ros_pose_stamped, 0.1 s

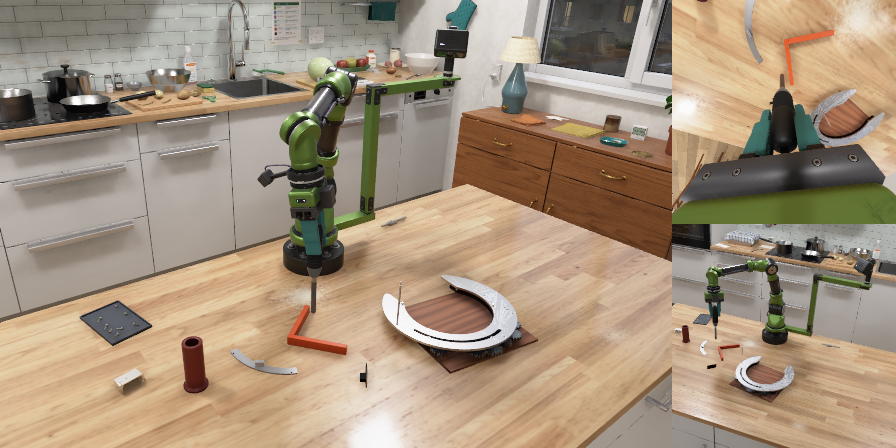R 337 -237 266, 12 9 -99, -63 78 0, 31. Camera 1101 -796 747, -71 56 -42, 61 79 3
pose: {position: {x: 0.3370, y: -0.2374, z: 0.2657}, orientation: {x: -0.333, y: 0.940, z: 0.025, w: 0.071}}
gripper: {position: 0.0305}

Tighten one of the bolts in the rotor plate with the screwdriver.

pose: {position: {x: 0.3492, y: -0.1917, z: 0.2647}, orientation: {x: -0.393, y: 0.916, z: 0.032, w: 0.073}}
gripper: {position: 0.0002}
